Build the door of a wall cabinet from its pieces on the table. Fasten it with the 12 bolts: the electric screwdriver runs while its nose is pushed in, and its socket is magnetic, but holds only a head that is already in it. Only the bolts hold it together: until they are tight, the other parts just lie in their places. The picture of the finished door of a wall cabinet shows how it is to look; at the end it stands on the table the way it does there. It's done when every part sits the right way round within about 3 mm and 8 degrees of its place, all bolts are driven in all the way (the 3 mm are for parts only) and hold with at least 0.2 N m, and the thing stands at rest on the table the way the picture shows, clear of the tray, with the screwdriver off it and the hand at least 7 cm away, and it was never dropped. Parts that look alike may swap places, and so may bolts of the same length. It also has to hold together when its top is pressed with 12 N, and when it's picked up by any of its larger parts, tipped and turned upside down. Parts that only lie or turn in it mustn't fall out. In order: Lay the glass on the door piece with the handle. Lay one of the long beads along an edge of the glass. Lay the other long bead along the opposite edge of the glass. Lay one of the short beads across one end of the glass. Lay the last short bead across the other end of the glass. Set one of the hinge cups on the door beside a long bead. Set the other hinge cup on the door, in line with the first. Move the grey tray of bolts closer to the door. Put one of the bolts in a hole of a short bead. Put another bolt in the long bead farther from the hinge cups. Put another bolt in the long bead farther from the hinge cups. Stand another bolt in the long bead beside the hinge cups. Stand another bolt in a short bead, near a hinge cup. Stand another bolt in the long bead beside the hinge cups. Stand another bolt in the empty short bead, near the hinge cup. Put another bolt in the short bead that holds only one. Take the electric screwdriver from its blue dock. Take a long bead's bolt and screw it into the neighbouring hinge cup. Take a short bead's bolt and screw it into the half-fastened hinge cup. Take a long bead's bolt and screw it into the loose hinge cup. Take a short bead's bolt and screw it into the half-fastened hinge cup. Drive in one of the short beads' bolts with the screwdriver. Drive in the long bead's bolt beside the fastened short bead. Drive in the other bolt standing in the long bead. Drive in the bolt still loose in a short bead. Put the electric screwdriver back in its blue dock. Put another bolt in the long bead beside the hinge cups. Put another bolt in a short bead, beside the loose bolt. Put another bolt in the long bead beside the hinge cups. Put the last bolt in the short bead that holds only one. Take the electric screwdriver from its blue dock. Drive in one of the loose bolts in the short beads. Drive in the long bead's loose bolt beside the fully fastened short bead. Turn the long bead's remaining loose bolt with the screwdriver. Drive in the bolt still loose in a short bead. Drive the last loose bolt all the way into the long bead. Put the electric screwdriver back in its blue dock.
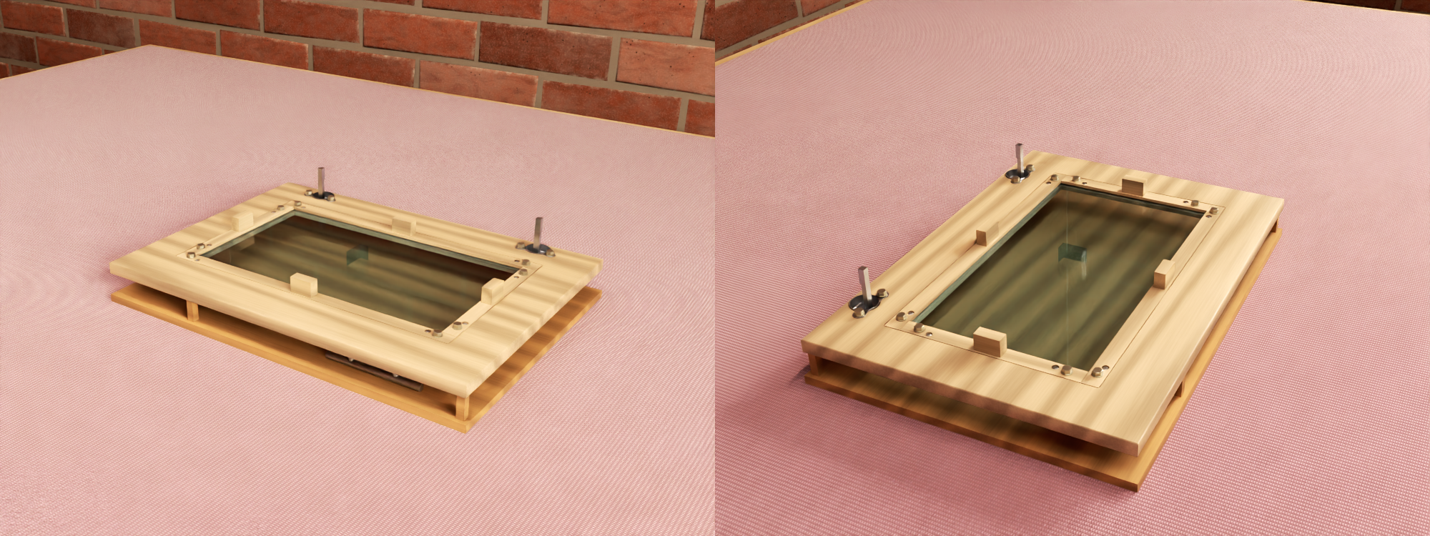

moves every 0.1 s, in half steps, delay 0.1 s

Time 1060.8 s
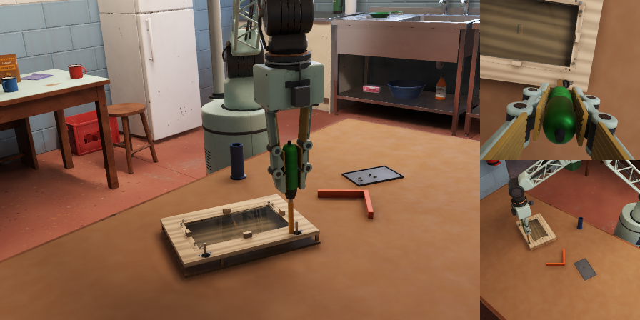C520 R522601493501600501593499536031e513468600

R500508500502500499500
hold
R501500502
R499492502
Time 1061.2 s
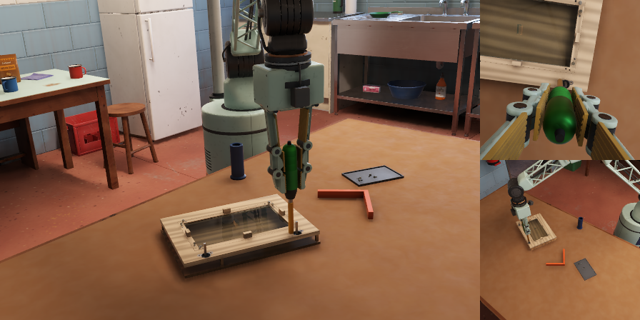C520 R522601493501600502593499536031e513469600

R499490502
hold
R500494500
R502492499
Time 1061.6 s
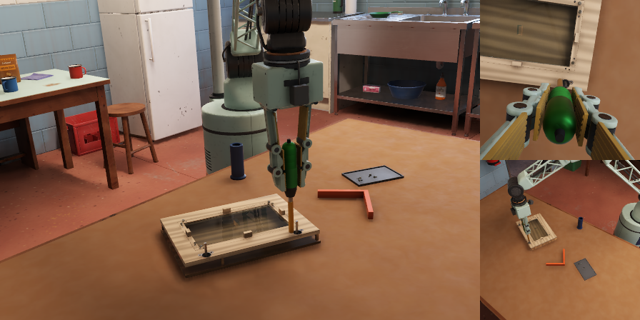C520 R522600493502600502593498536031e512468600

hold
R501494498
hold
R499496498
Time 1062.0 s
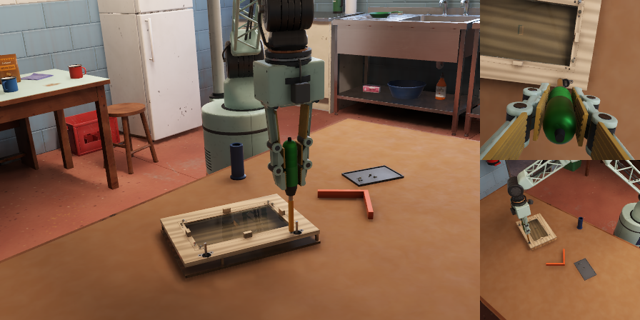C520 R522599493501600502593498536031e513468600

hold
R500496500
hold
hold
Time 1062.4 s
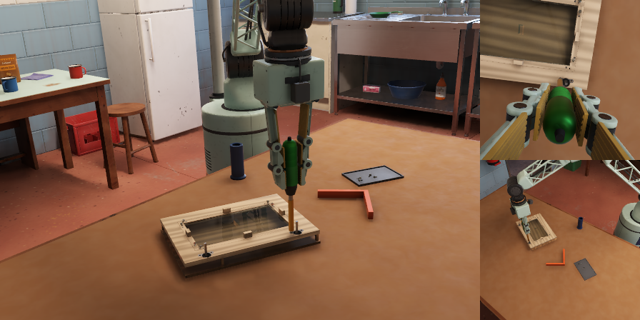C520 R522599492501600502593498536031e513468600

hold
hold
hold
hold
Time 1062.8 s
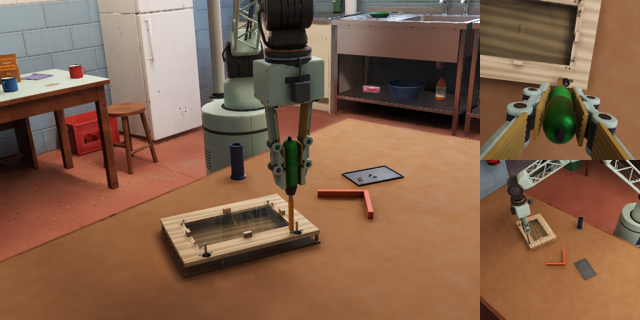C520 R522599493501600502593498536031e513468600

hold
hold
hold
hold
hold
